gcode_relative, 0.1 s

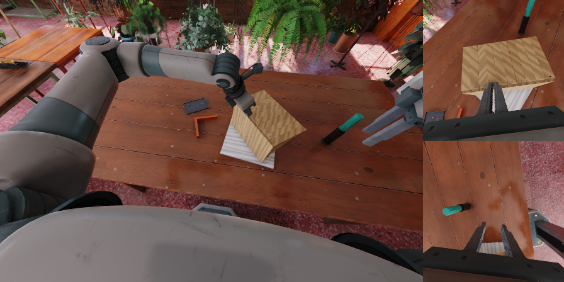R 453 -459 258, 0 0 -100, -93 36 0, 44. L 568 -82 188, 30 -41 -86, -81 -58 0, 6. Base. Camera 123 8 637, 52 8 -85, 15 -99 0

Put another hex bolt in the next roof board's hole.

T2 G91 G1 X0.0 Y0.0 Z0.0 A0.0 B0.0 C0.0 S0.0
